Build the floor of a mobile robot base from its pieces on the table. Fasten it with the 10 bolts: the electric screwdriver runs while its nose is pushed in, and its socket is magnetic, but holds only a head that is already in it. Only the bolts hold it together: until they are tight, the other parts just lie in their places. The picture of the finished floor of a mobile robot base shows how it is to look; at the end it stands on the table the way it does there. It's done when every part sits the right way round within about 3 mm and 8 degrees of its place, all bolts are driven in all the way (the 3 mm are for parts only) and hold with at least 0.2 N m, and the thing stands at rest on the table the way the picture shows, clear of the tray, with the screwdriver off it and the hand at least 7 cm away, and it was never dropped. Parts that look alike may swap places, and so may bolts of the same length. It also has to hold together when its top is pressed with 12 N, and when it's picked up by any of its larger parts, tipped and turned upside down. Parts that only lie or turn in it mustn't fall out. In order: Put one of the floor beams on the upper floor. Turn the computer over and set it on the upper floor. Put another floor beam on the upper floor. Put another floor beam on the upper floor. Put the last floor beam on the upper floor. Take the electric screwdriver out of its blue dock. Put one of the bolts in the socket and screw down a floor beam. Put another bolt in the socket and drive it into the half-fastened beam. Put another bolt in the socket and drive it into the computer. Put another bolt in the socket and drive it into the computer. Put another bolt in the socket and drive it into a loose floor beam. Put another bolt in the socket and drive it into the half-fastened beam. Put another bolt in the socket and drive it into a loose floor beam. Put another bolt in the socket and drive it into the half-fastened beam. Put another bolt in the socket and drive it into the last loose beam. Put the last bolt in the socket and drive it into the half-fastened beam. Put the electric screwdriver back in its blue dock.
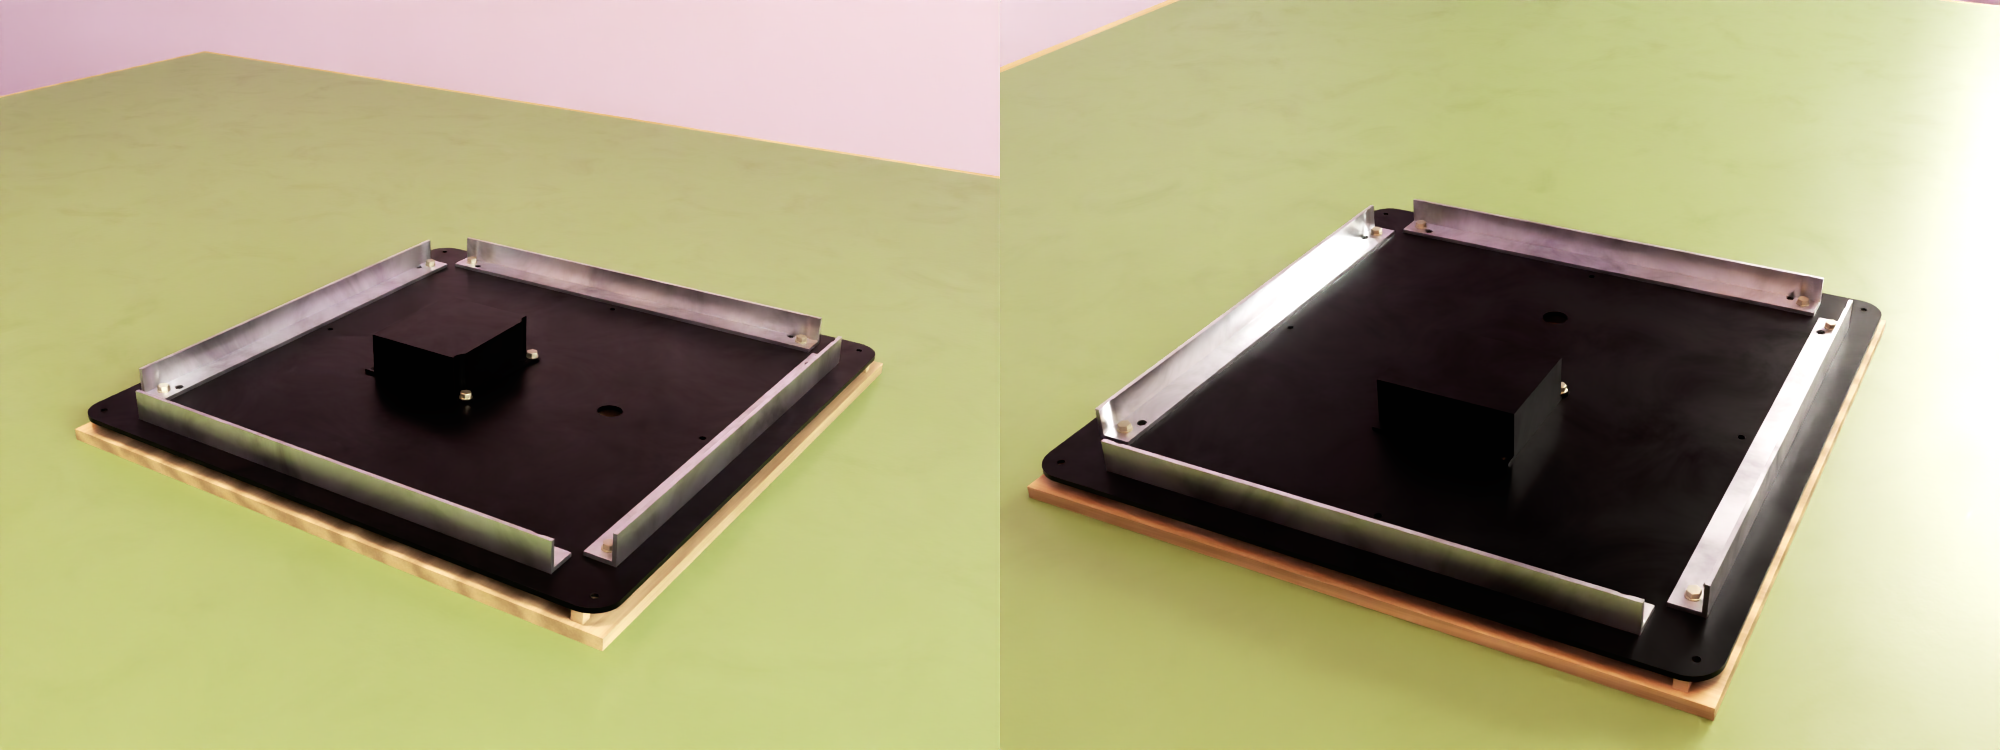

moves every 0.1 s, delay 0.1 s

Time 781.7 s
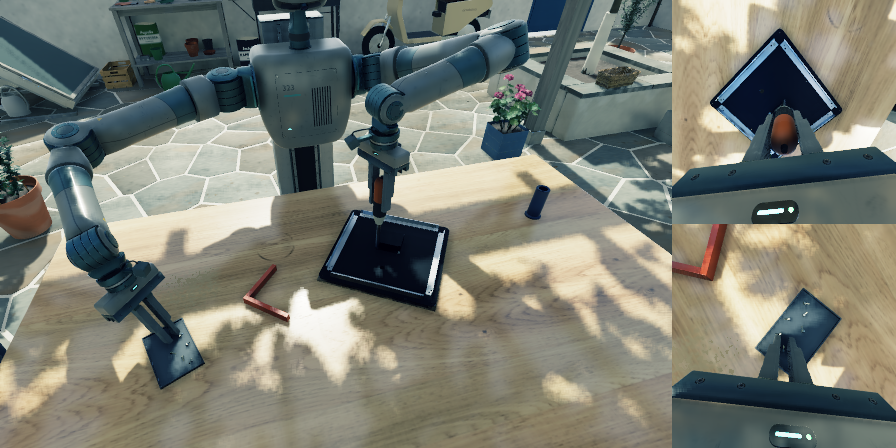C540 R399684369533593486461500408013e336602452 L523643438500600500439500580036e595560481

hold
L501499502
R500498501 L501502502
R499497501 L501506502e499502497
L501507502
R500498501 L501505502
R501500501
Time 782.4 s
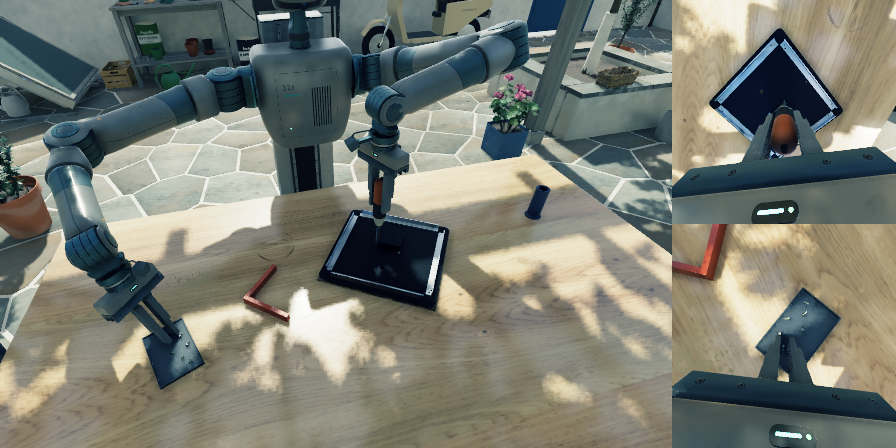C540 R398684369533593486461500408013e336602452 L523645438500600500439500580036e595560480

R501501501 L501504502
L501504502
R501500501500500500487
hold
L501504502
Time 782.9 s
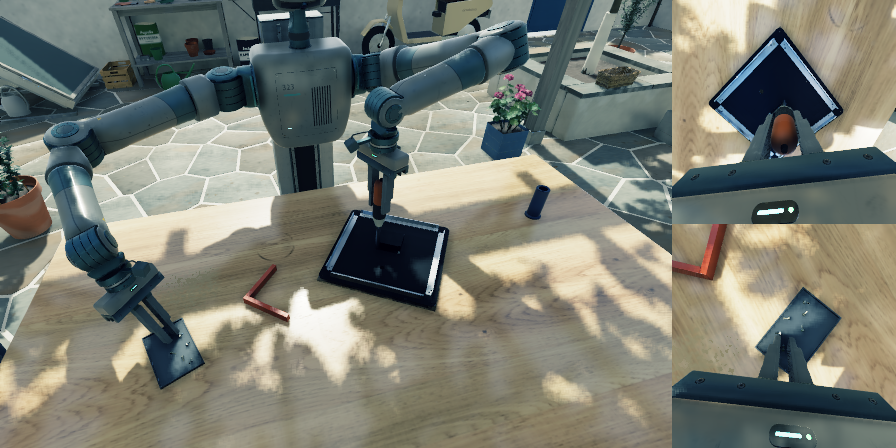C540 R398684369533593486461500408001e336602452 L523645438500600500439500580036e595560480

hold
hold
hold
hold
L501504502
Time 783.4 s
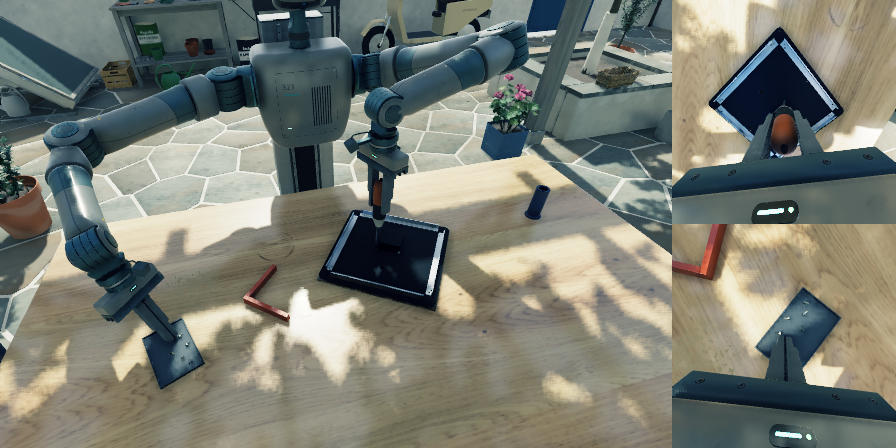C540 R398684369533593486461500408002e336602452 L523645438500600500439500580036e595560480

hold
hold
hold
hold
hold
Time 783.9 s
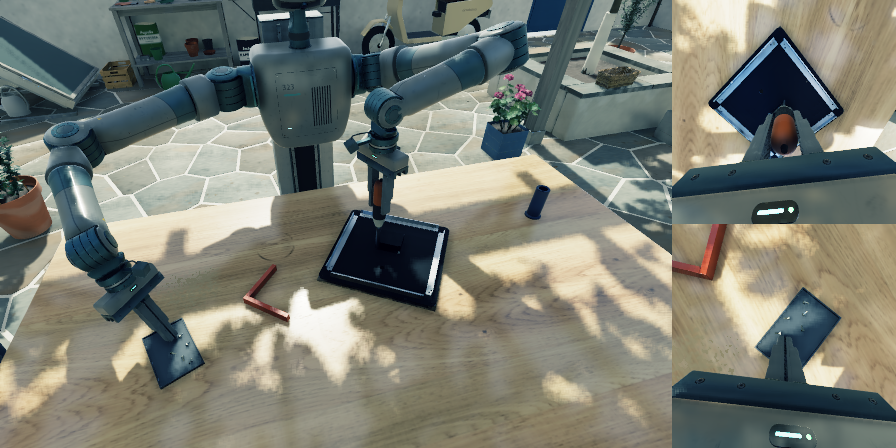C540 R398684369533593486461500408002e336602452 L523646438501600500439500580036e595560480

hold
hold
hold
hold
hold
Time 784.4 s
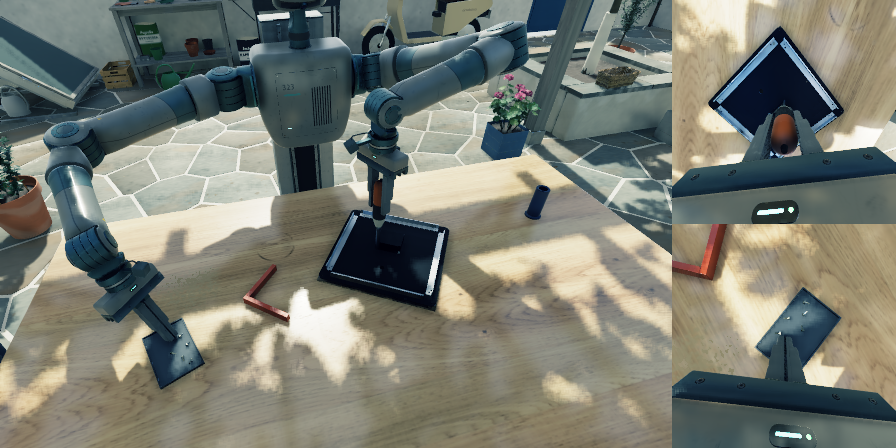C540 R398684369533593486461500408002e336602452 L523646438501600500439500580036e595560480

hold
hold
hold
hold
hold
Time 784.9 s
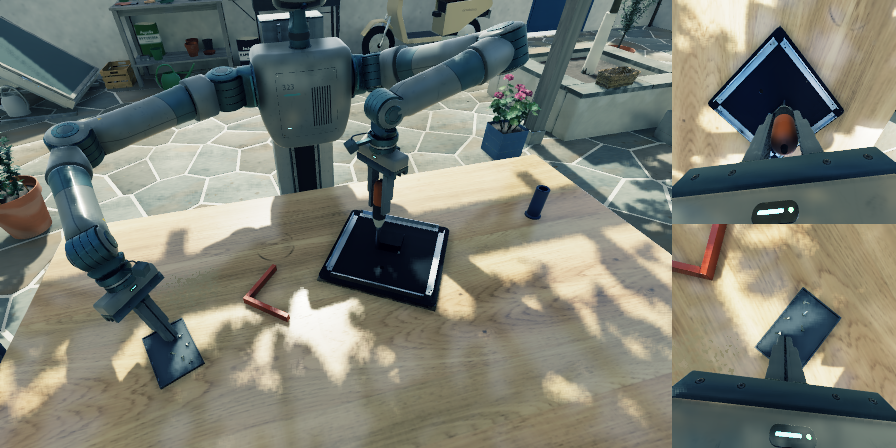C540 R398684369533593486461500408002e336602452 L523646438501600500439500580036e595560480

hold
hold
hold
hold
hold
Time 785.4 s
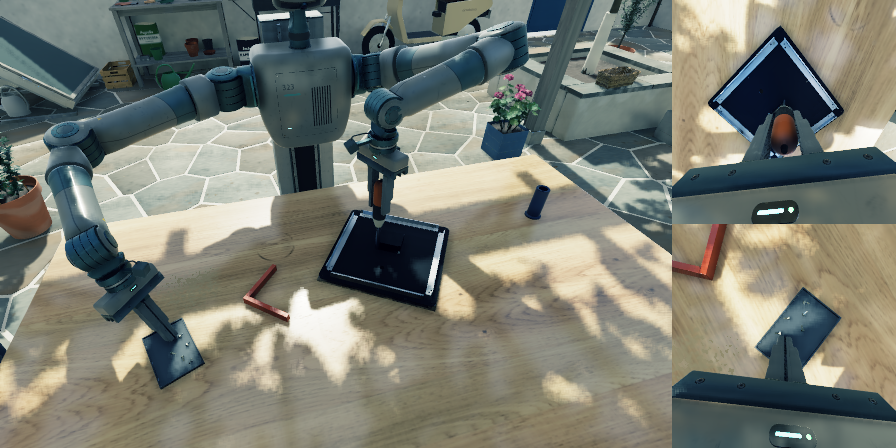C540 R398684369533593486461500408002e336602452 L523646438501600500439500580036e595560480

hold
hold
hold
hold
hold
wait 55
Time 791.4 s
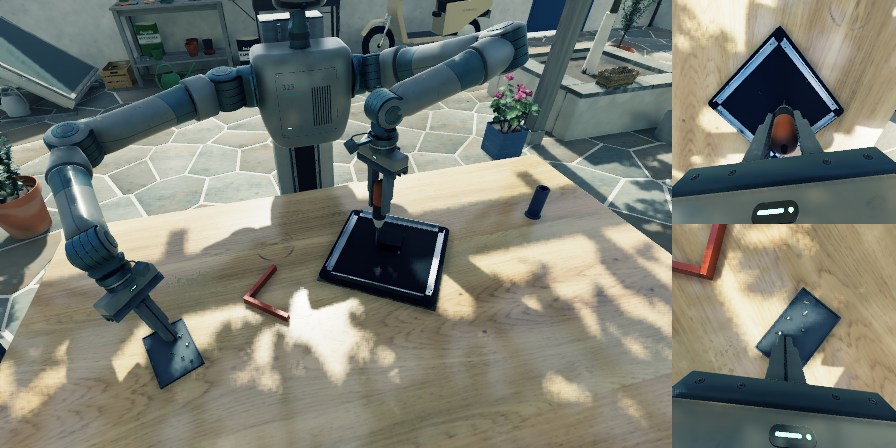C540 R398684369533593486461500408002e336602452 L523646438501600500439500580036e595560480

hold
hold
hold
hold
hold
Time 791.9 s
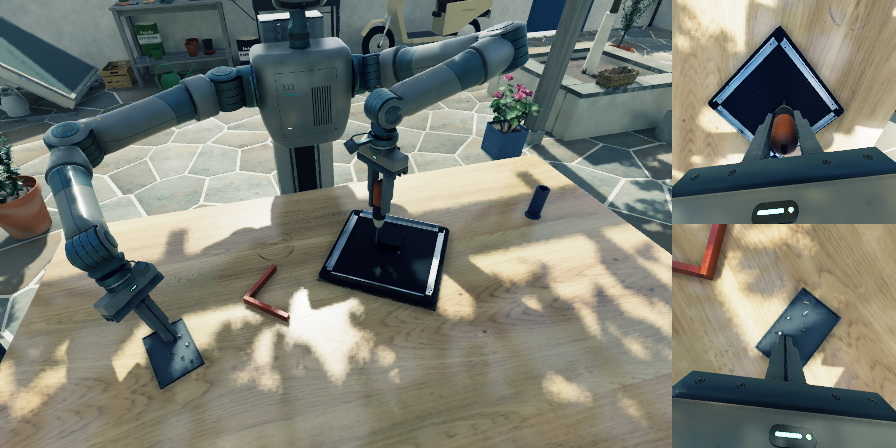C540 R398684369533593486461500408002e336602452 L523646438501600500439500580036e595560480

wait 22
R501498501
R501496501 L501501502
R501490501 L501498502
R500483501 L501494502
R502477502500502501500 L501488502
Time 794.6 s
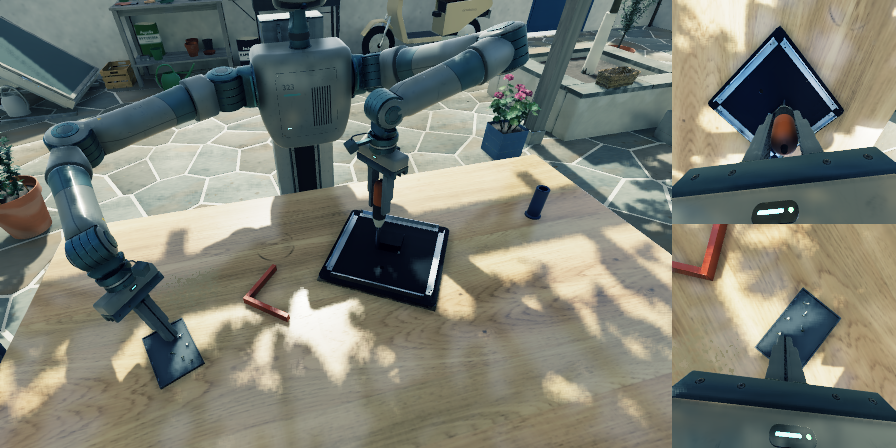C540 R398683369533593486461500408002e336602452 L523645438501600500439500580036e595560480

R506474504500504503500e501486498 L501480501
R512475508502507505500 L500470501500501500500
R518481513503510507500 L500465501500503500500
R526487517505514509500 L499467502500505500500
R531493520507517510500 L498471501500507500500e496487504
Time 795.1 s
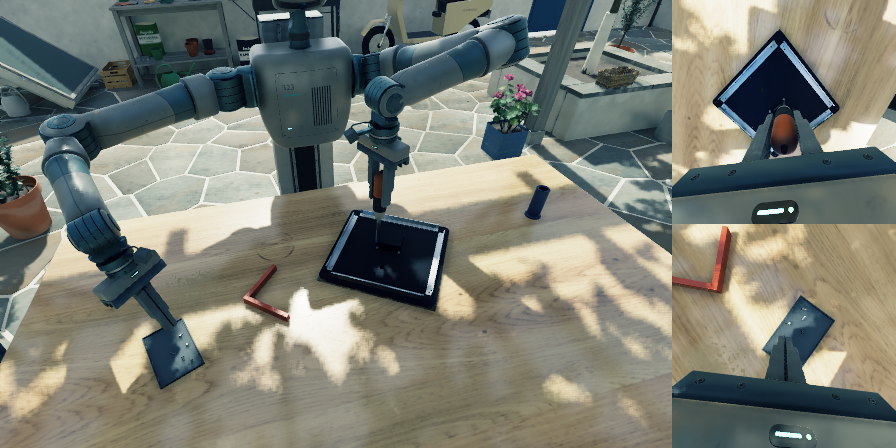C540 R403674373525596486451500413002e337596451 L523635438501600501442500581036e595556482

R534495522508519511500 L496476501500508500500
R536498523509520511500 L495480500500510500500
R537498524509520511500 L495484500500511500500
R538498524510520511500 L496486500499511500500
R537497525510520510500e542490470 L496487500499511500500
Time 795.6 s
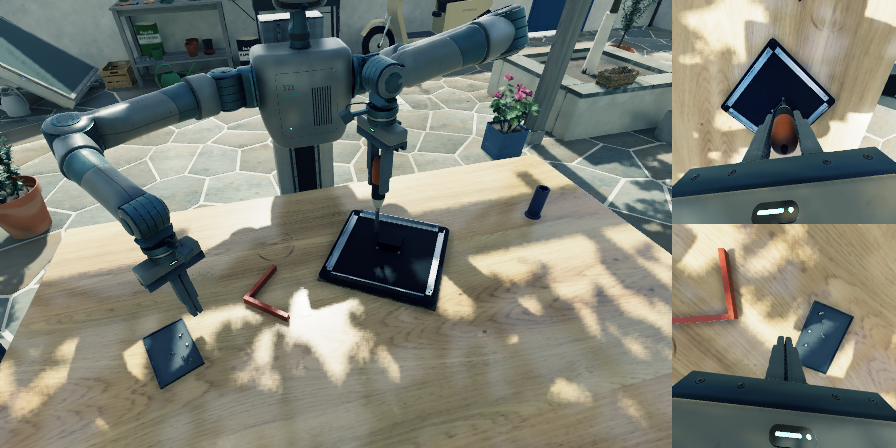C540 R416673381509599492431500427002e349592441 L521628438501600501452500588036e593552482

R536498526511520510500 L496487500499511501500
R536498527512520509500 L495488501500512501500
R537497526512520508500 L495488501500512501500e496497497
R539497526513520507500 L495489501500512500500
R539497526513521506500 L495489500500511500500
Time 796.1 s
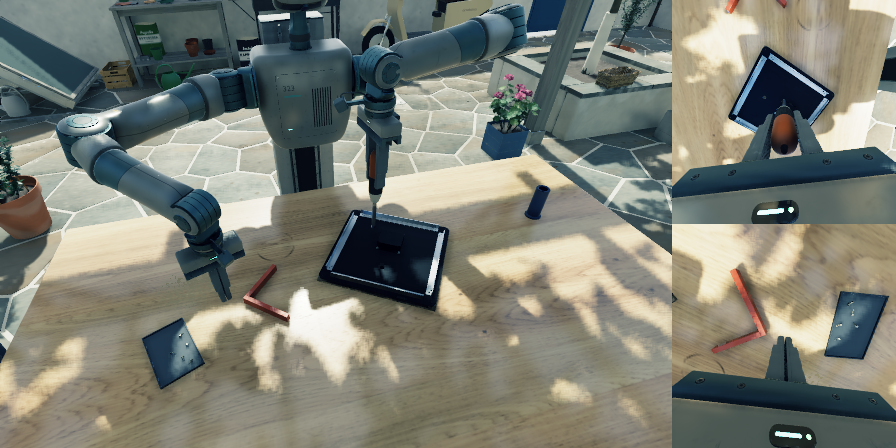C540 R431672391495600508413500450002e366589431 L519624438500600500467500594036e592551482

R540498527513520506500 L495490500500511500500
R540498527513520505500 L495491500500511500500
R540498526514520504500 L495491500500511500500
R540498526514520503500 L495492500500511500500
R541497526514520502500 L495492501500512500500
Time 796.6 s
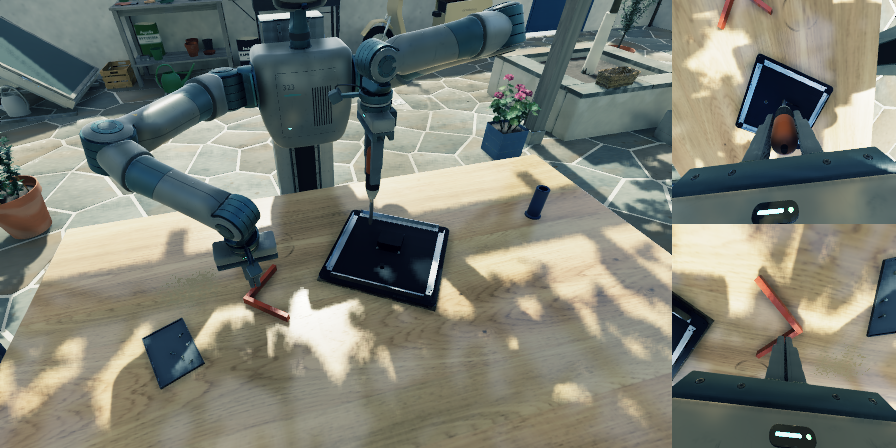C540 R447672402493596528403499477002e381591424 L517621437500600500482500598036e590551481

R541496526514520501500 L494493501499512500500
R541495526514521500500 L495493501499512500500
R541495525515521499500 L495494501500511500500
R541495524515520499500 L495494500500511500500
R542495524515520498500 L494495500500511500500
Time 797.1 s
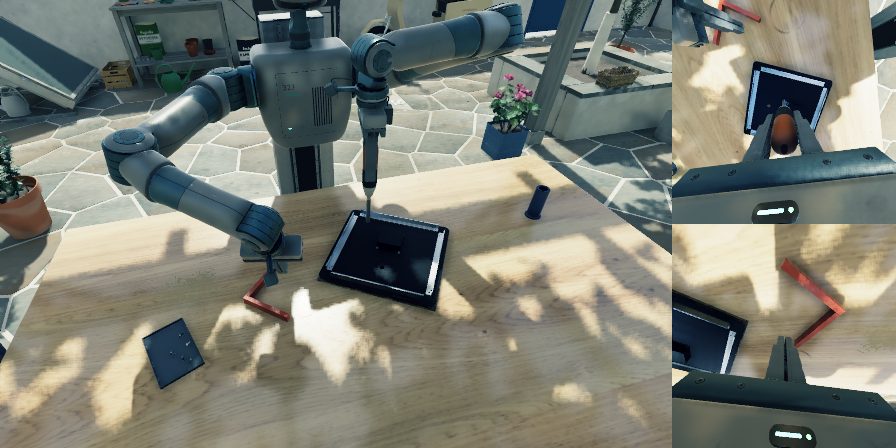C540 R464671412503588548400500506002e390596422 L515618437500600500499500600036e588551479

R543496524514520497500e514513497 L494495500500511500500
R543495524514521496500 L494496501500511500500
R542496523513521496500 L495497501500511500500
R543496523513520495500 L495498501500512500500
R544495523513520494500 L495498500500512500500
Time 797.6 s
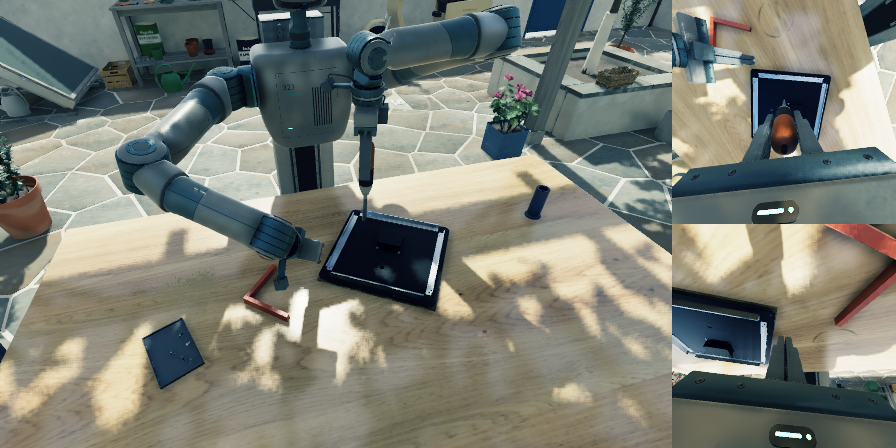C540 R483669422524575561407499537002e394601421 L513618436500600500516500599036e587552478

R545495523513520493500 L495498500500512500500
R544494522513521492500 L495499500500511500500e496502496
R544495521512521491500 L495500501500511500500
R541494519511520491500 L496502501500510500500
R536495517509517492500 L497506500500508500500
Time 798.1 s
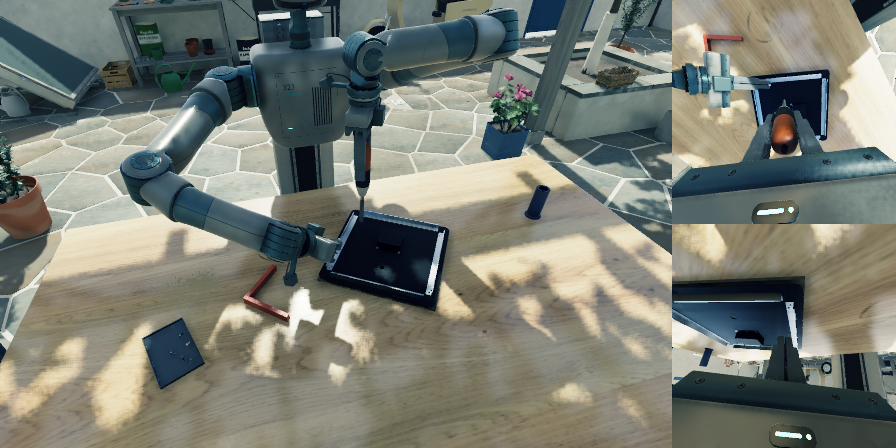C540 R500668430546562564419499559002e392609422 L511618436500600500531500595036e585553476

R528495514507514493500 L500510499500506500500
R520496510505510495500 L502513499
R512498506503506496500 L503512499
R506498504 L503509500499501500500
L502505500
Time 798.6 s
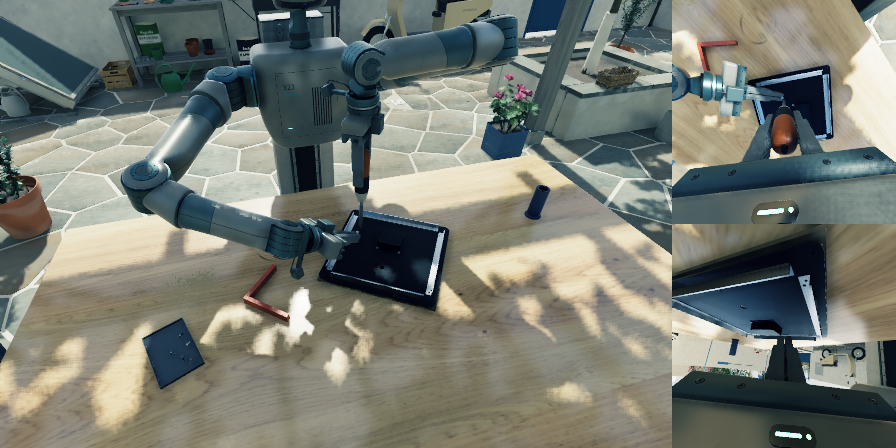C540 R509667435561552560430500571002e390614423 L511623435500600500537499593036e586556475

R501499501500501500500
R500499501
hold
hold
hold
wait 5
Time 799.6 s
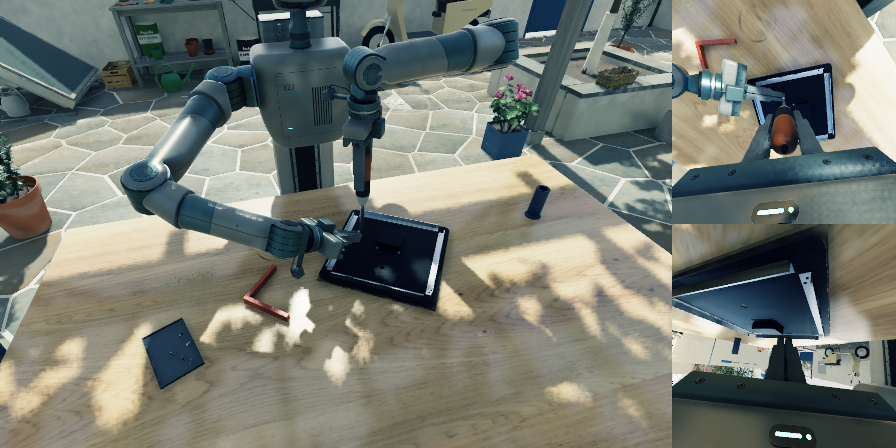C540 R510666435561552560431500572002e390614423 L511624435500600500538500593036e586557475

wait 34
L499498502
L496498503
L493499504
L493500504
L496501503
L499502502
L501502502500499500500
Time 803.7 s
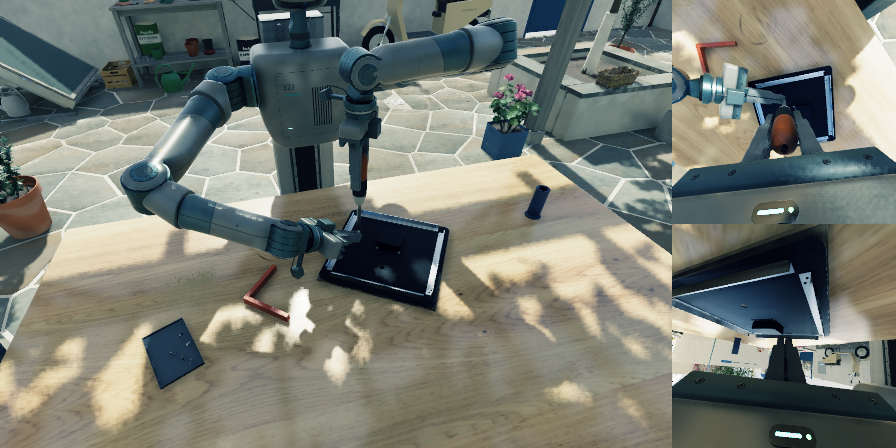C540 R509666435561552560431500572002e390614423 L509625436501600500538500593036e585557474

L501501501500494500500
L500500501500486500500
L499499500500469500500e497492502
L499499500500452500500
L500499500500440500500
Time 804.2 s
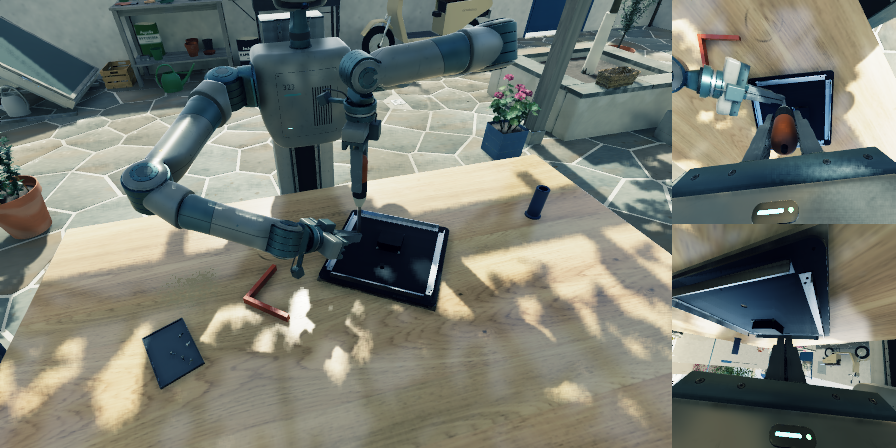C540 R510666435561552560431500572002e390614423 L509626436500600500517500598036e585555474

R500498501 L500499500500435500500e494482506
L501499500500433500500
L501498500500436499500
L500498501500456499500
L500499501499481499500
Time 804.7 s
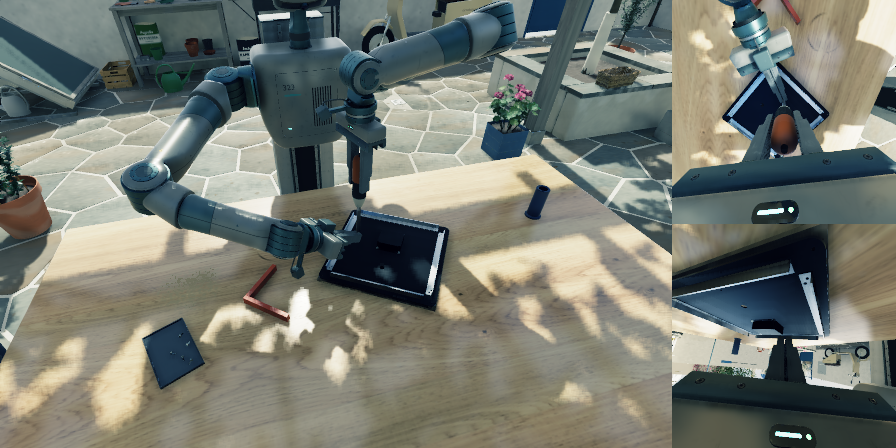C540 R510666435561552559431500572002e390614423 L510626435500600501433499575036e582548477

L500499502499513500500
L500499502500538500500e503512495
L500499503500555500500
L500499503500563500500
L500499503500566501500e506521492
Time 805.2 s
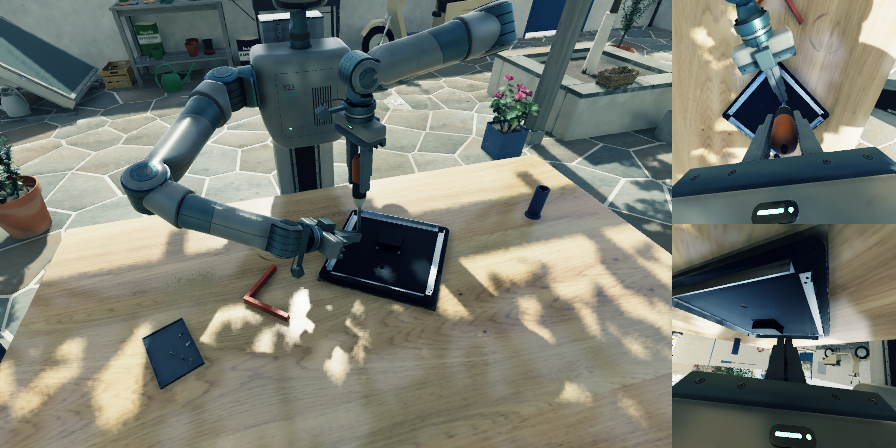C540 R510666435561552559431500572002e390614423 L509626435501600500460501592036e584551476

L501499502501562501500
L501499502501539500500
L500499501501513500500
L500497501500498500500
hold
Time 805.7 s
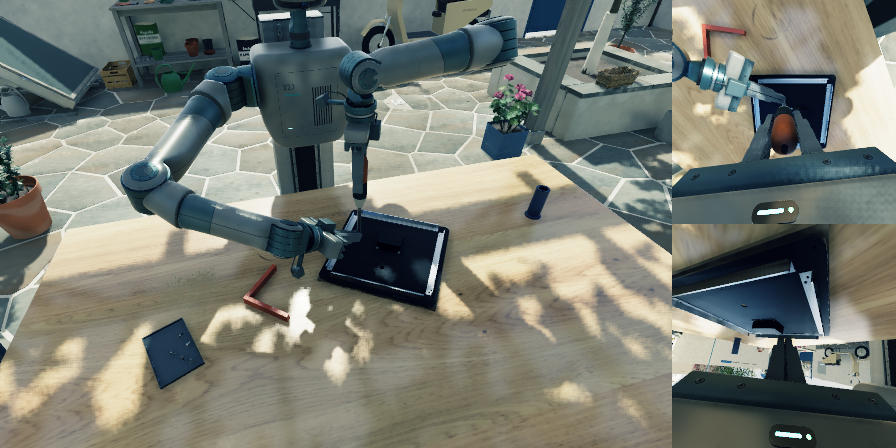C540 R510666435561552560431500572001e390614423 L510626436501600500519500598036e585556474

hold
hold
hold
hold
hold
hold
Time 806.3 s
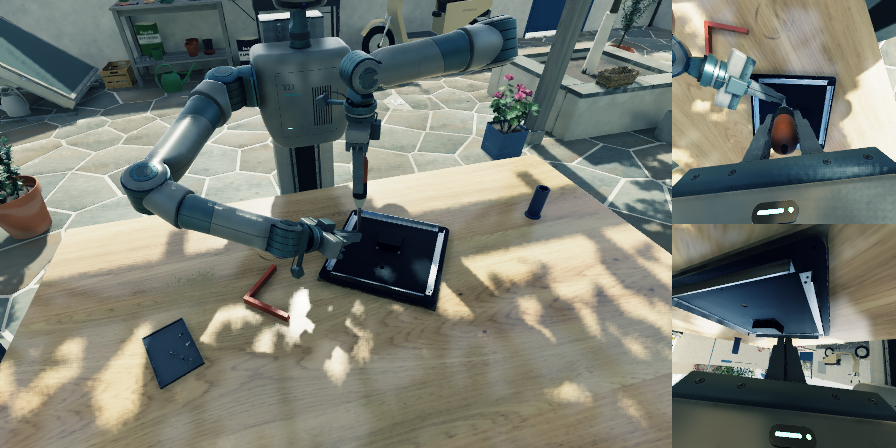C540 R510666435562552560431500572001e390614423 L510626436500600500516500599036e585556474

hold
hold
hold
hold
hold
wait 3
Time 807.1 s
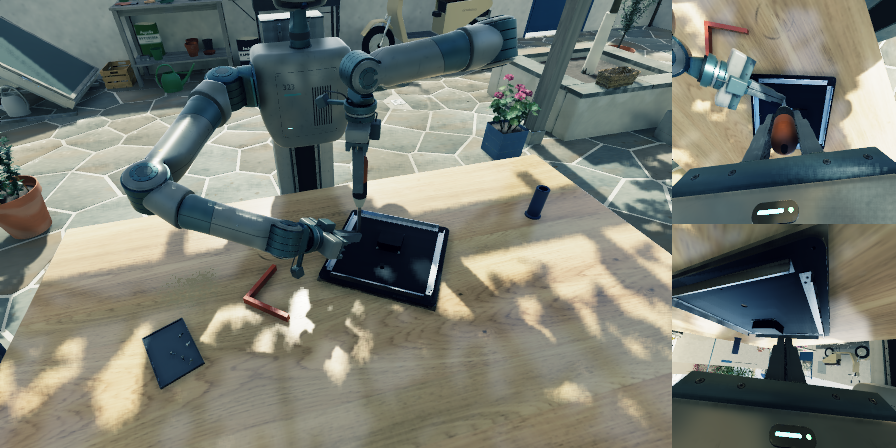C540 R510666435561552560431500572001e390614423 L510626436500600500516500599036e585556474

hold
hold
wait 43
R500500501500500500515
R500500501500500500508
hold
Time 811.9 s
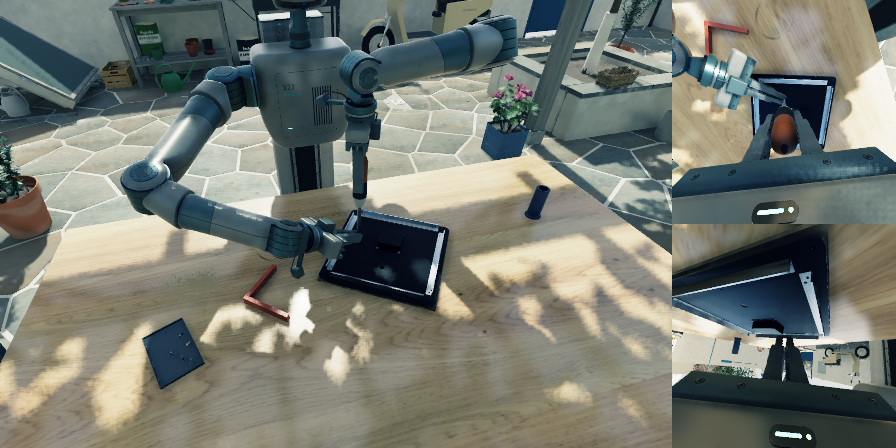C540 R510666435561552560431500572017e390614423 L510626436500600500516500599036e585555474

R498500499
R495500497
R488501491499499501500
R480502485498499502500 L500498501
R468503478496498504505 L503499498
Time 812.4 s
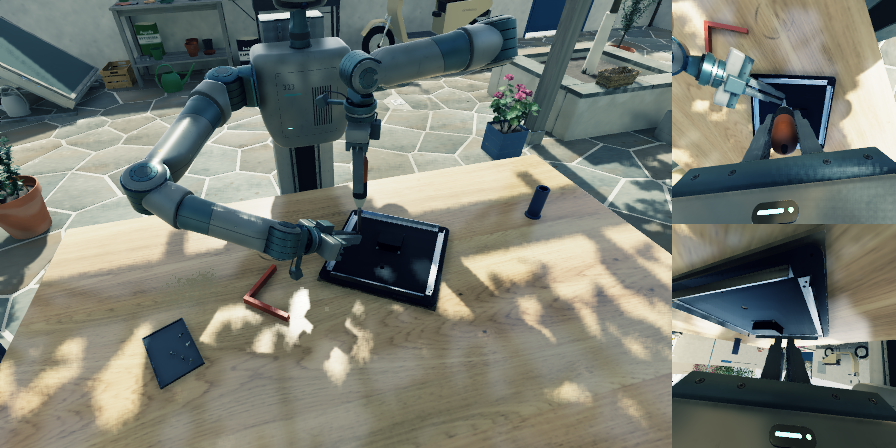C540 R506667432561553560430500572009e388614424 L510626436500600500516500599036e585555474

R457504474494496506500 L508500494
R447503470491494509500 L517501486
R441503469488493511497 L526502478
R436503468486492513500 L536503469
R434503468485491513500 L544503462e513514503
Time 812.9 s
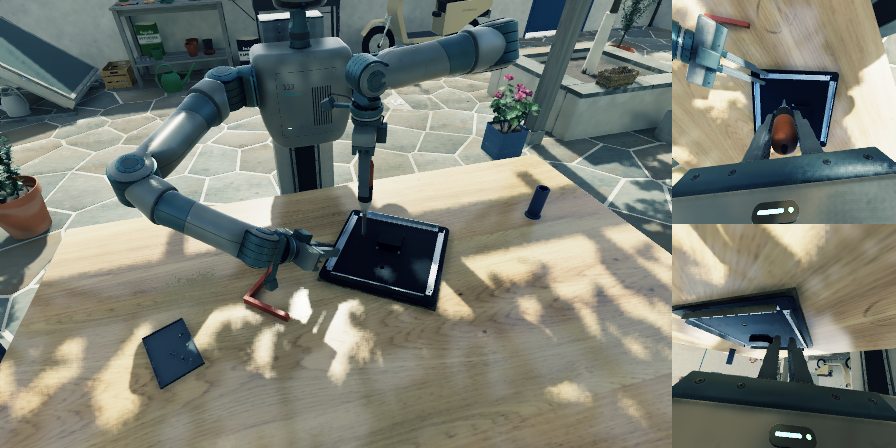C540 R488669421551564557426500567011e380606425 L515627430500600500516500599036e588559475

R433502468485491513500 L549505457
R433501467485491513500 L552506454
R433501466484491513500 L553507453
R433501465484491512500e485477506 L553507454
R433501466483491512500 L548509458
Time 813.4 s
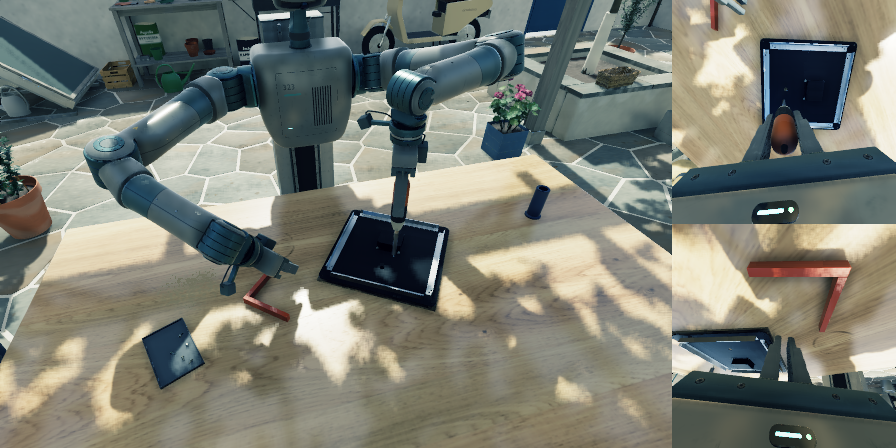C540 R459670405531584544418500557011e372596427 L538630410500600501516499599036e593565476

R433501466483491512500 L541510463
R434501466483491511500 L531515473
R434501465483491511500 L522517481
R435501465482491510500 L512519490
R436501465482491510500 L506517495
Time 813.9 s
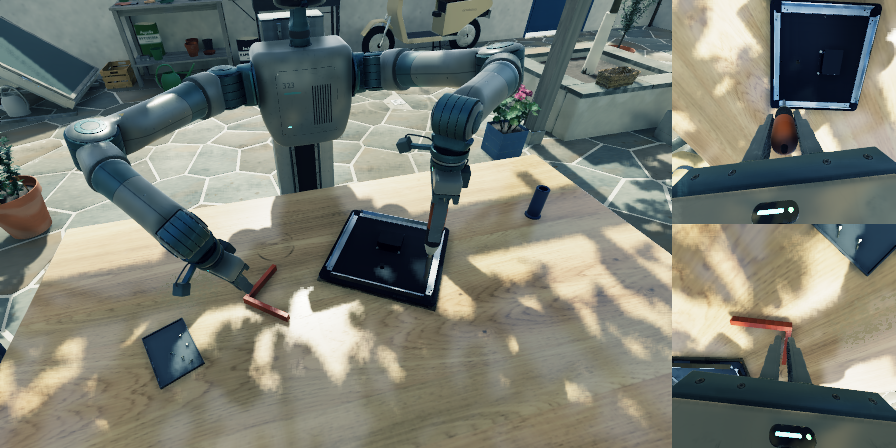C540 R434671392515595528412500547011e363590432 L551636399500600500516500599036e593571474

R438502466482491509500 L502513499
R441503468484492508500 L501508500
R450507473486493506500e483499511
R460511479488494505500
R474516486492496504500
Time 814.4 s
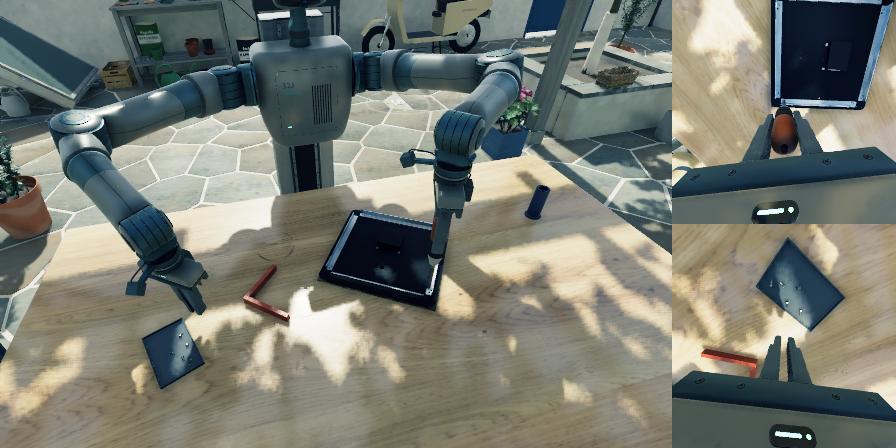C540 R410673378503600507407500537011e353589438 L552641398501600500516500599036e593573473

R485518493495498503500 L500498501
R493516497
R497511499
R500506500499500500500
hold
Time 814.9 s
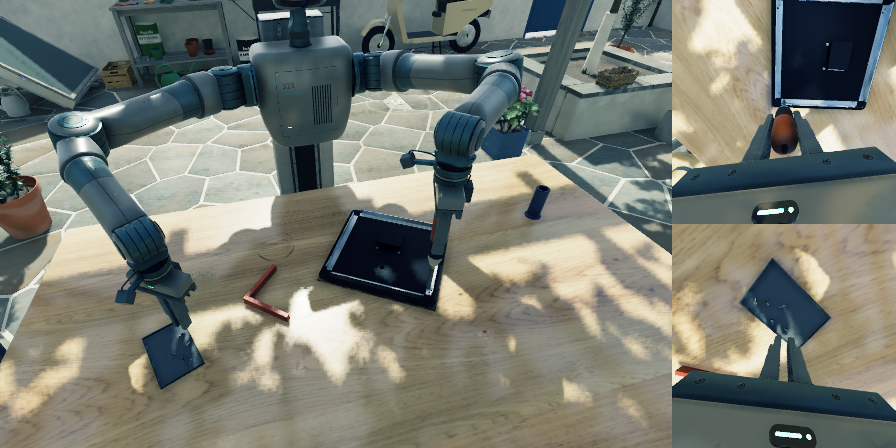C540 R405680375500600501406499534011e352591438 L551641398501600500516500599036e593573473

hold
hold
R500498502
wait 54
R500499500 L501498501
R499499498 L502499501
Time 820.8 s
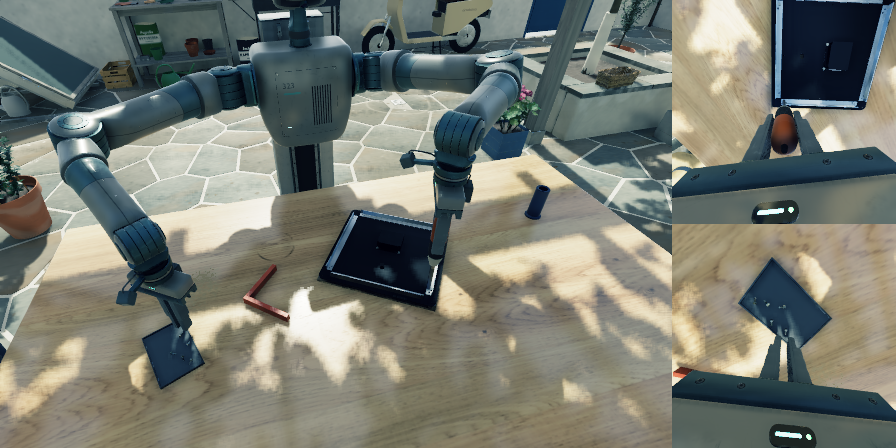C540 R405680375500600500406500534011e352591438 L551641398501600500516500599036e593573473

R497501494 L503500500
R496502489 L503500500
R495504487
R494505486 L502499501
R495506490 L501500501
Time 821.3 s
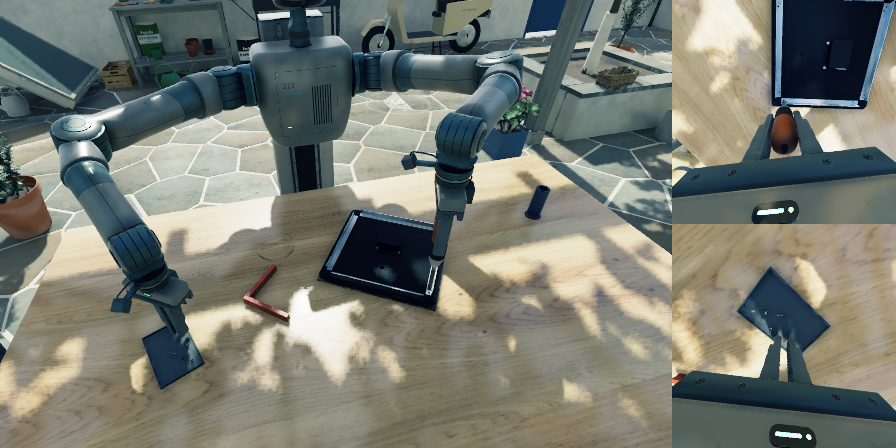C540 R403682370500600501406500534011e354593437 L552642398501600500516500599036e593574473

R497506494
R499506498 L500500501
R500504500 L500500501
R500502500
hold
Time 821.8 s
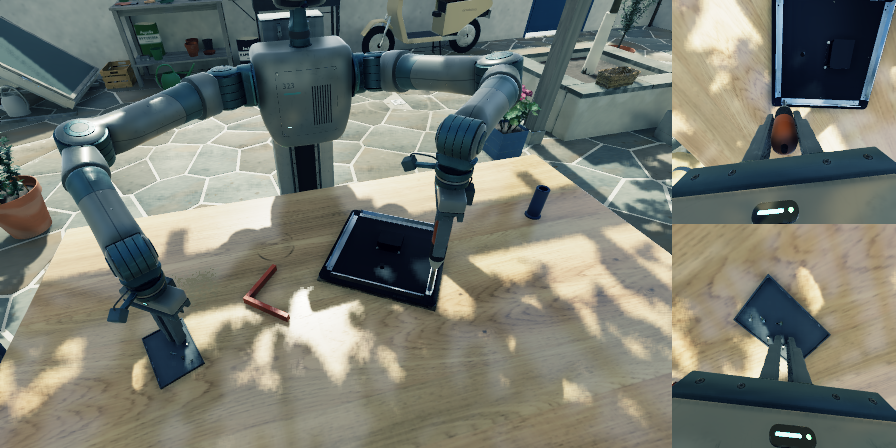C540 R402684368500600501406500534011e355594436 L552643398501600500516500599036e593574473

hold
R501498501500500500503
L501498502
R500498502500500500495
L501498502500500501500
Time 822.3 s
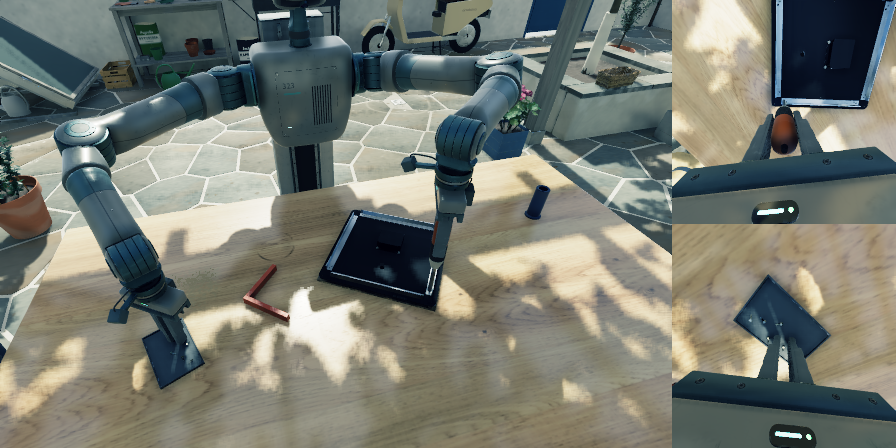C540 R402685368500600501406500534009e356594436 L552643398501600500516500599036e593574473

hold
hold
R501499501499500500491
hold
hold
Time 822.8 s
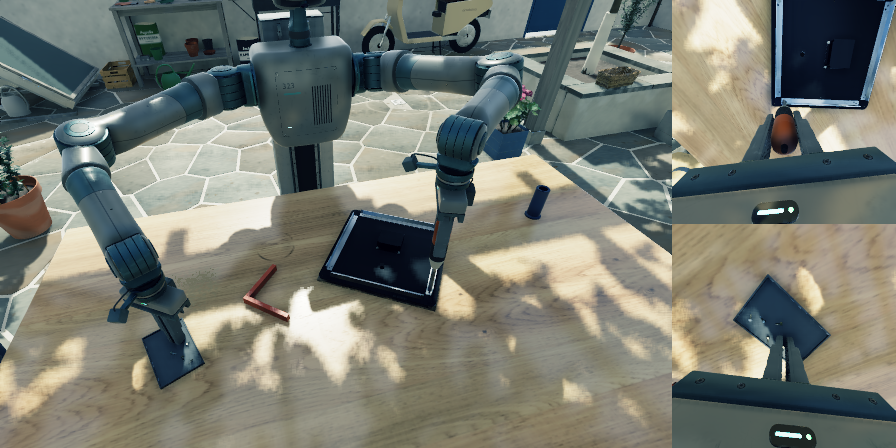C540 R402685368500600500406500534006e355594436 L553643398500600500516500599036e593574473

R499499501
R498499500
R495499499
R492499498
R490499497
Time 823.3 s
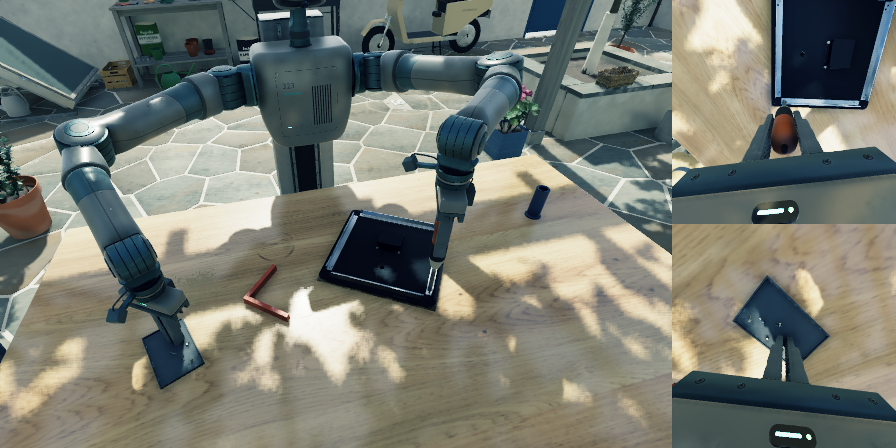C540 R401685368500600500406500534006e355594436 L553643398500600500516500599036e593574473

R490499497500500500500
R491499497
R493498498
R496498499
R498498500500500500514
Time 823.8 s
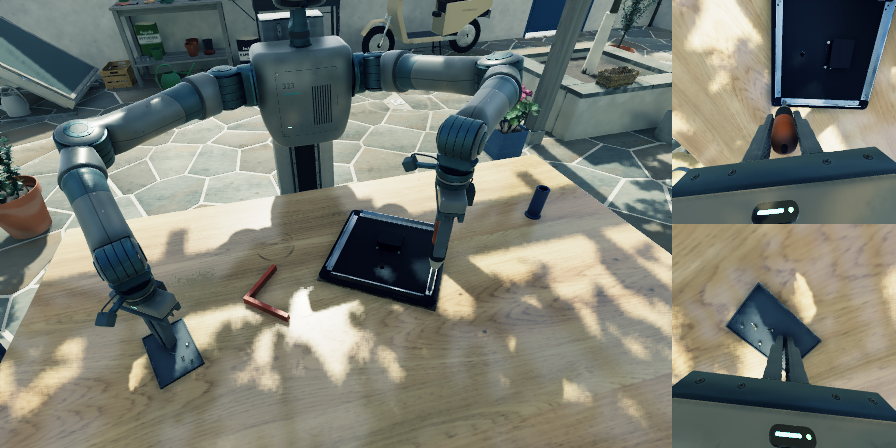C540 R398685366500600500406500534006e354595437 L552643398500600500516500599036e593574473

R500498501500500500507
hold
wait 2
R500498501
R500497501
R501494502
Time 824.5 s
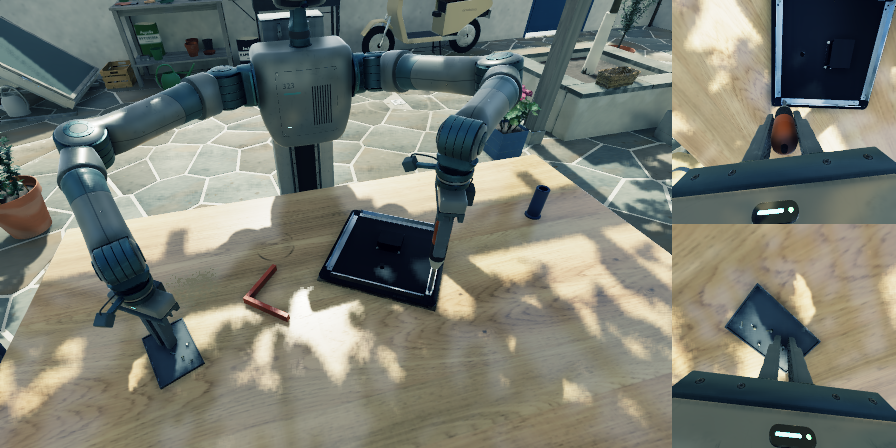C540 R397684366500600500406500534013e354595437 L552643398500600500516500599036e593574473

R502490505502500500500
R504486510504500499500
R506485515506500498500
R507486517507500497500
R506489516506500497500
